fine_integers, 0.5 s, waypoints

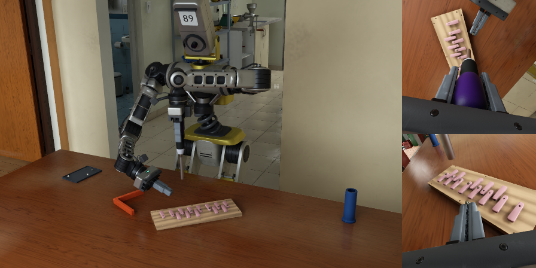R 497 81 69, -2 92 -40, 100 2 -1, 2. L 491 134 290, 0 1 -100, -97 -26 0, 34. Base. Camera 1817 891 829, -84 -43 -33, -45 89 -2
49673,8137,6889,-14953,-15095,-9642,189,49077,13373,28999,-24899,19127,111,3424,0,0,0

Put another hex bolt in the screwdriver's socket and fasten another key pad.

45163,6109,8838,-11825,-12920,-11196,365,45015,7050,29932,-25014,19058,14,2395,-16,1,0
